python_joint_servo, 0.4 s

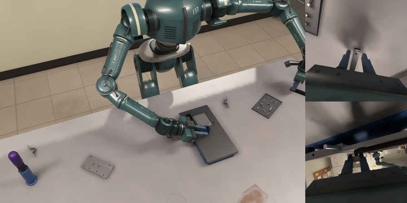R joints 53 39 -76 80 -50 38 -80, 517 -51 58, 16 89 -43, -98 18 1, 20. L joints 85 77 -110 75 -85 66 -145, 412 556 33, 0 -1 -100, -61 79 0, 35. Torso joints 363. Base. Camera 1117 -523 1091, -62 23 -75, 36 93 0
right.servo_j([0.925, 0.687, -1.325, 1.405, -0.866, 0.663, -1.402])
right.gripper.move(0.020)
left.servo_j([1.482, 1.340, -1.917, 1.314, -1.475, 1.150, -2.532])
left.gripper.move(0.035)
torso.move(0.363)
base.move(0.000, 0.000, 0.000)

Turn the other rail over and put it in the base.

right.servo_j([0.919, 0.830, -1.276, 1.506, -0.641, 0.772, -1.088])
left.servo_j([1.432, 1.309, -1.923, 1.264, -1.449, 1.101, -2.557])
left.gripper.move(0.000)
